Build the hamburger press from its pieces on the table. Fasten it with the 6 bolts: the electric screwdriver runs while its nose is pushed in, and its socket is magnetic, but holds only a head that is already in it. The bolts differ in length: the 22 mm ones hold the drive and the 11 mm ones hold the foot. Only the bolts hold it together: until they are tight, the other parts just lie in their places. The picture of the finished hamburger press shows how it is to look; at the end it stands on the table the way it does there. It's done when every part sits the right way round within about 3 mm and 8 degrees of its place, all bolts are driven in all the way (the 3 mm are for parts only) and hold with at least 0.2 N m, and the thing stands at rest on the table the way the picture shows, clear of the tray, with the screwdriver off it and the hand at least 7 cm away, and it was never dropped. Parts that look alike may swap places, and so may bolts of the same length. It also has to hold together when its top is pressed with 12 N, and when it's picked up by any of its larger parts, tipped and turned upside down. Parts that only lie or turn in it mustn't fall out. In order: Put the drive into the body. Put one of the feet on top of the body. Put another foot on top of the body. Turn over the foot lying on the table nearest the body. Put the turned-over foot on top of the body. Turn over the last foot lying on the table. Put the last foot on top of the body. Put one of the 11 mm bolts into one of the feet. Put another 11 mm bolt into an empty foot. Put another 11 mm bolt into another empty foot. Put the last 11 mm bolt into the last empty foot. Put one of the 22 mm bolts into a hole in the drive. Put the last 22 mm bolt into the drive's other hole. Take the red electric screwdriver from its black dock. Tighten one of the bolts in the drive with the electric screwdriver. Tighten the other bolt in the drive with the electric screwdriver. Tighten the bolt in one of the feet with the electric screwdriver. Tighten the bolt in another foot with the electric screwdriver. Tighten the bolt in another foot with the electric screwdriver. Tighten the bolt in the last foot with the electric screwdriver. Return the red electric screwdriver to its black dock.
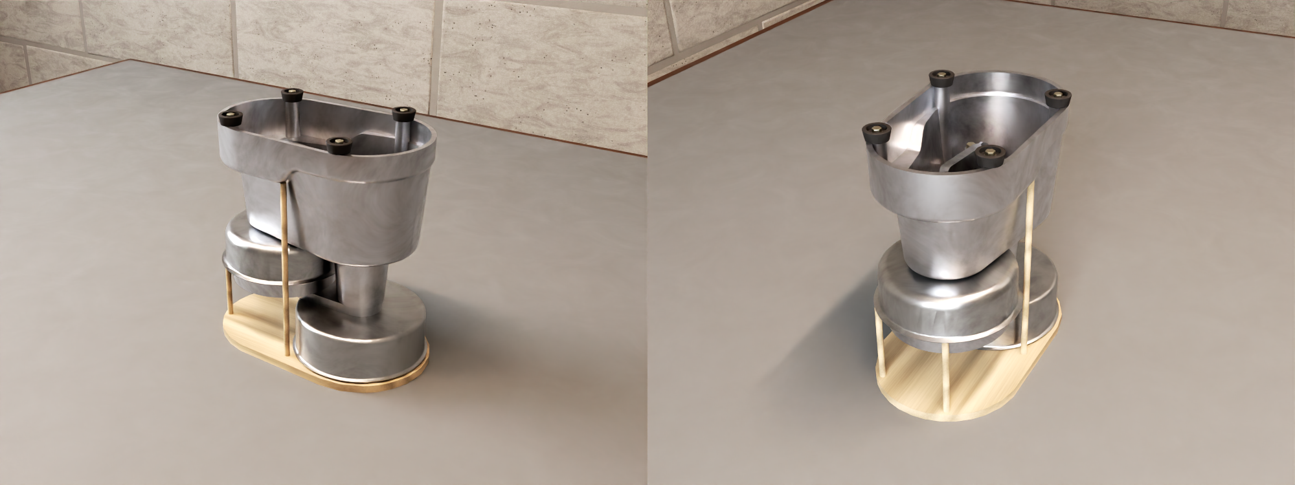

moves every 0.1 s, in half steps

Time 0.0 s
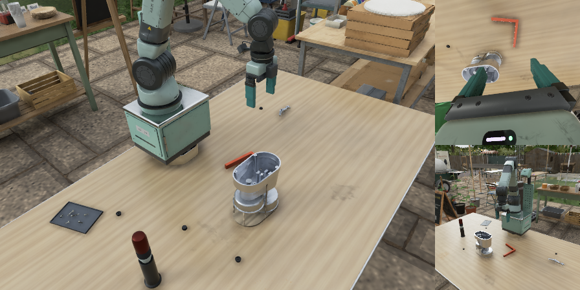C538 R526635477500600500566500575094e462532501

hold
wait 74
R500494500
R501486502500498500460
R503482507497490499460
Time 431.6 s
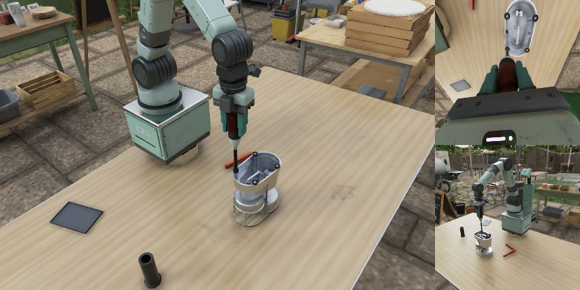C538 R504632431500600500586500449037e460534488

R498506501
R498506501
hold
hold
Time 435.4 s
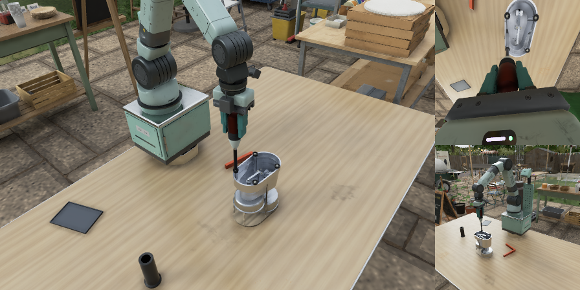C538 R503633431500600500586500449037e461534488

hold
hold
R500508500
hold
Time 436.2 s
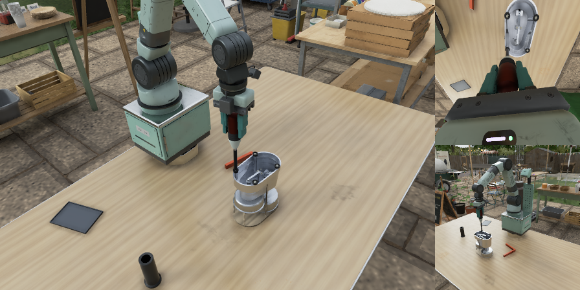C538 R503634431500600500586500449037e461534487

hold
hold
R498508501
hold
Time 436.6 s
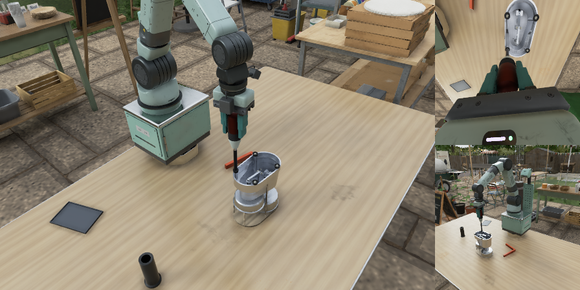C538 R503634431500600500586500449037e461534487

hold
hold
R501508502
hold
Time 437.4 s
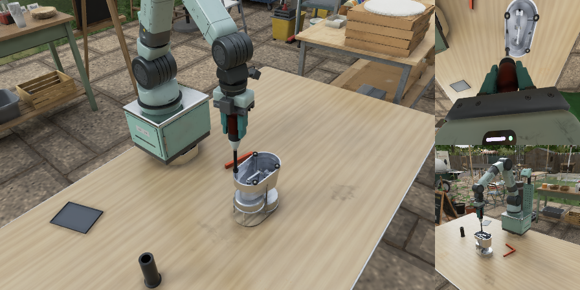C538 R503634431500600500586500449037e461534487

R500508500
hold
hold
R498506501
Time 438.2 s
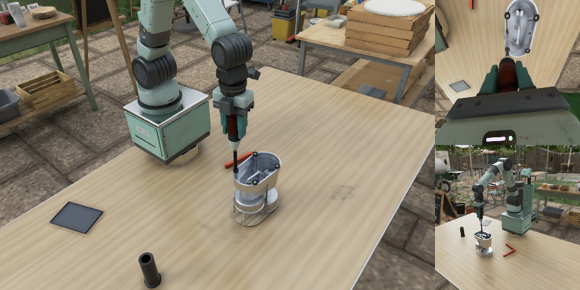C538 R503634431501600500586499449037e461534487

hold
hold
hold
hold
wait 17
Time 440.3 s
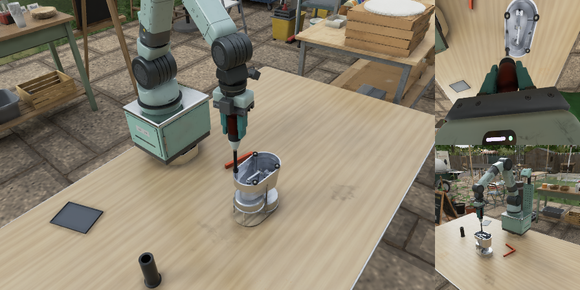C538 R503634431501600499586499449037e461534487

hold
hold
hold
hold
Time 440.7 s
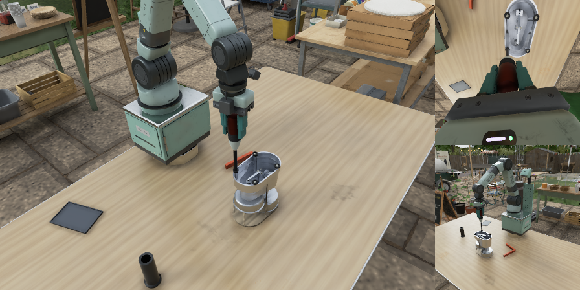C538 R503634431501600499586499449037e461534487

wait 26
R500506500
R500498500
R500488500
R500480500
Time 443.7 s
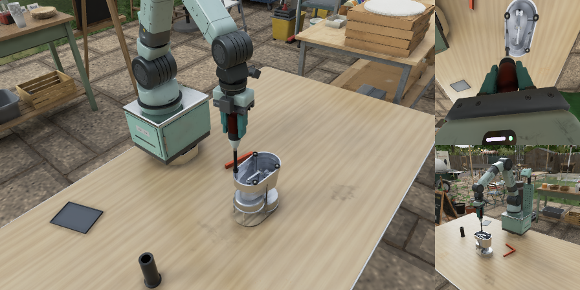C538 R503633431500600500586499449037e461534488

R500472500
R496470495
R492472491
R475476474
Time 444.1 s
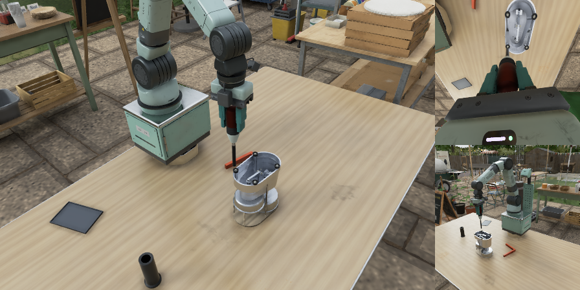C538 R503628430500600500586500449037e459533489

R457478456
R438486438
R427492427
R421502425
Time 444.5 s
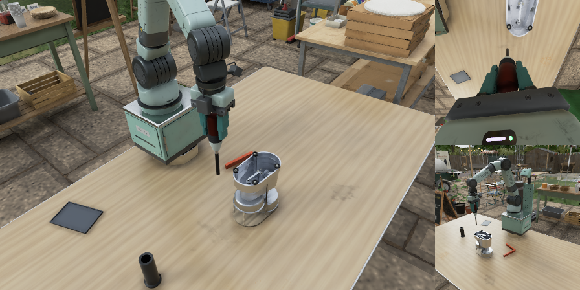C538 R489625417500600500586500449037e457533485

R423506425
R424510422e489516450
R425512424
R422516423
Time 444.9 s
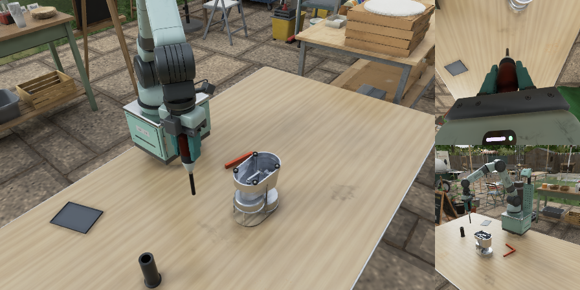C538 R472628401500600500586500449037e455537475

R427520427
R427526429
R427530429
R430536430
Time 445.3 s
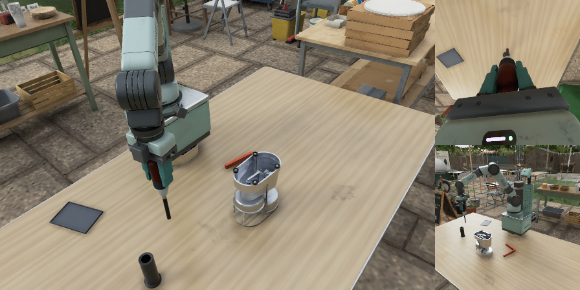C538 R459633387500600500586500449037e453543462

R433542431
R437554436
R442564443
R462576462
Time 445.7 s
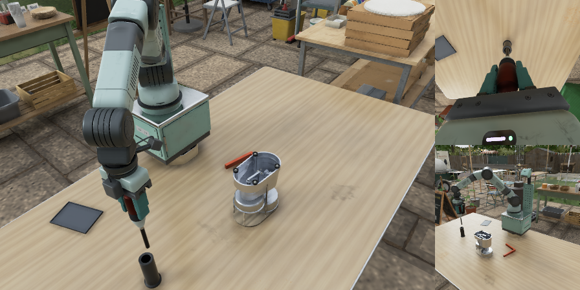C538 R444646373500600500586500449037e449553448

R481582482
R496592495
R499594498
R500586500
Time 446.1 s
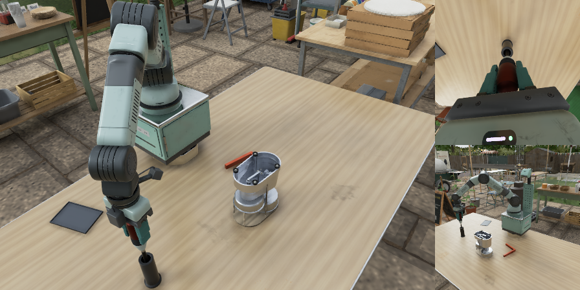C538 R443666371500600500586500449037e448561440

R499564503
R501544502
R502528499
R502514499
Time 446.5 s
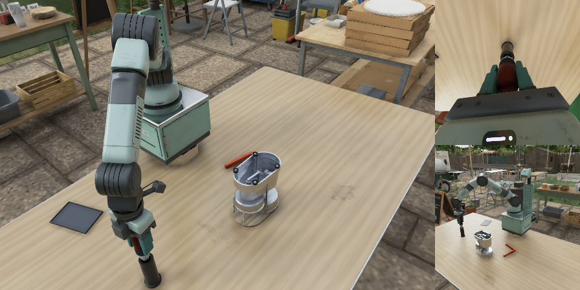C538 R443675372500600500586500449037e449567436

hold
hold
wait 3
R500502500
R500508500
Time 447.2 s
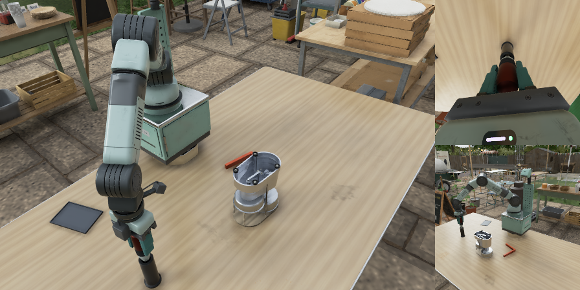C538 R443676372500600500586500449037e449567436

R500512500
R500510500
R500508500
R500504500
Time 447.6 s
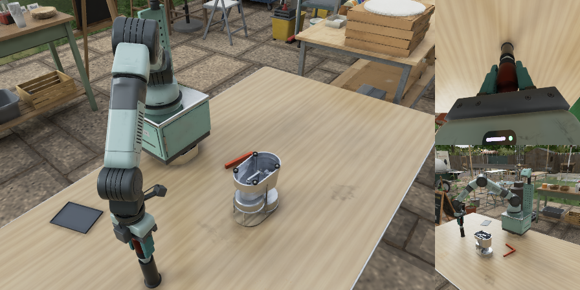C538 R443678372500600500586500449037e449568435

R500502500
R500502500
hold
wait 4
R500502500500500500517
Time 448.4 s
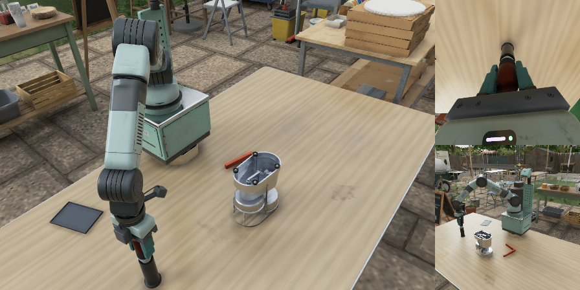C538 R443679372500600500586500449037e449569435

hold
hold
hold
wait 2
R500498500
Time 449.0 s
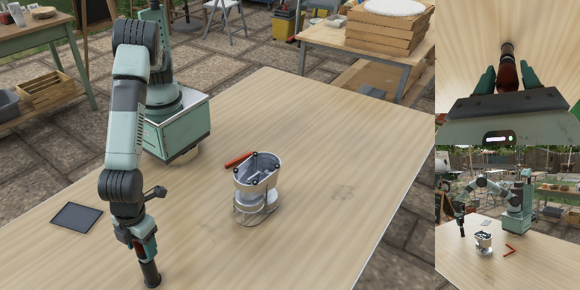C538 R443679372500600500586500449054e449569435

R500488500
R500474500
R501452502
R501434502
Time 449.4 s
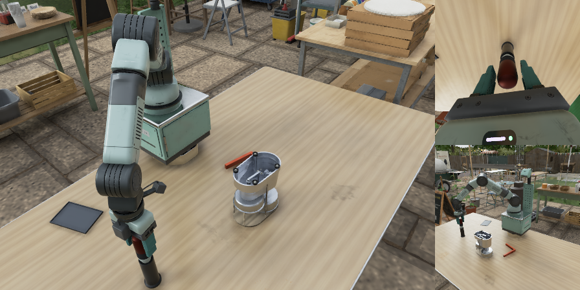C538 R443673372500600500586500449054e449566437

R500426500
R497428499
R498448501
R500468500
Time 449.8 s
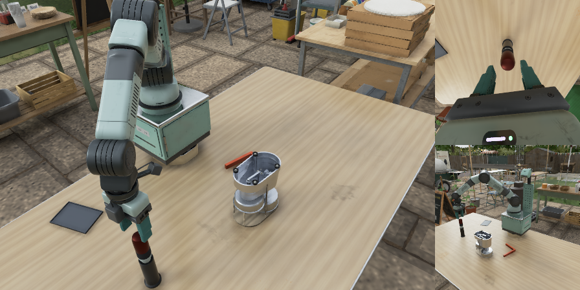C538 R443659372500600500586500449054e449559442

R500488500
R500496500
hold
hold
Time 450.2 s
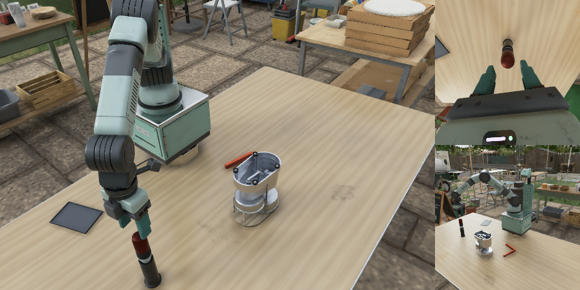C538 R443658372500600500586500449054e449559442

hold
hold
hold
hold
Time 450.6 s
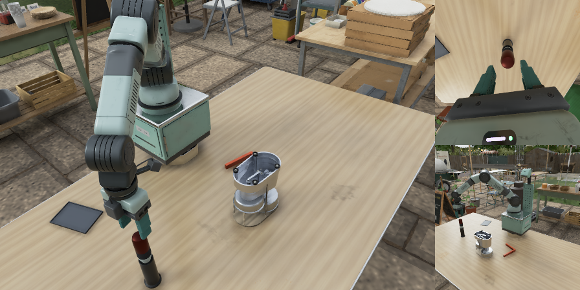C538 R443658372500600500586500449054e449559442

hold
hold
hold
hold
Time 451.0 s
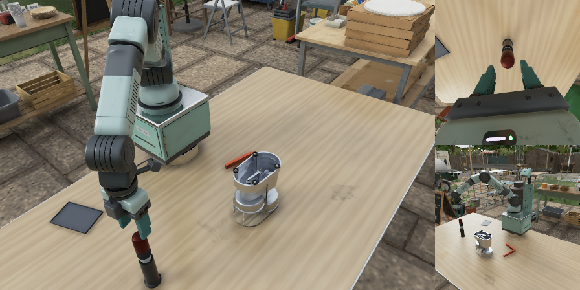C538 R443658372500600500586500449054e449559442

done
